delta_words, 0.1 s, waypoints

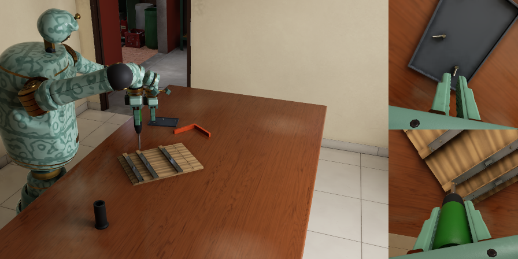R -236 756 1583, 1 100 0, 10 0 -100, 34. L -206 904 1925, 0 100 0, 17 0 -98, 10. Base. Camera 937, 0 45 89, 100 -1 0

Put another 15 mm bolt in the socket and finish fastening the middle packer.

R down 5 tipaway 0 close 34 L right 1 down 7 cw 1 B500500500
